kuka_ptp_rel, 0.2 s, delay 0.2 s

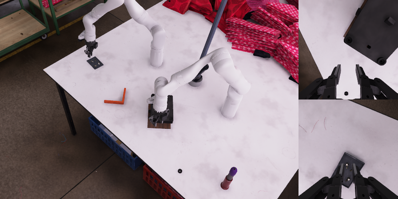R joints -28 39 29 105 -34 38 9, 398 -685 73, 10 -7 -99, -92 -38 -7, 19. L joints 11 38 -23 86 17 59 67, 524 116 151, 0 0 -100, -97 26 0, 37. Camera 1298 722 1573, -47 -42 -78, -69 72 3

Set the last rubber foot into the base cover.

L: PTP_REL {A1 -4.91, A2 1.02, A3 0.23, A4 0.36, A5 0.49, A6 -1.30, A7 4.74}
